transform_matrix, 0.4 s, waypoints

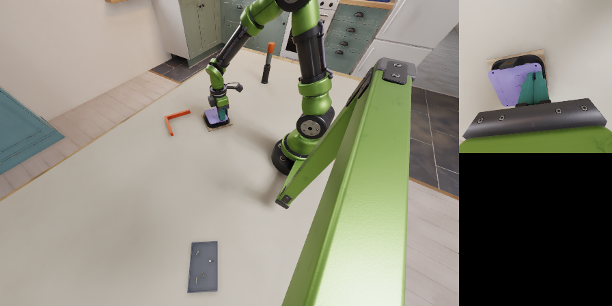R 365 -11 810, -4 -5 -100, -83 55 0, 5. Camera 21 439 1297, 33 -49 -81, -83 -56 0
matrix: -0.554 -0.832 -0.036 0.365 -0.830 0.555 -0.050 -0.011 0.062 0.002 -0.998 0.810; gripper: 0.005

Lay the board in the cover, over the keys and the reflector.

matrix: -0.550 -0.834 -0.039 0.366 -0.833 0.551 -0.045 -0.012 0.059 0.008 -0.998 0.809; gripper: 0.000
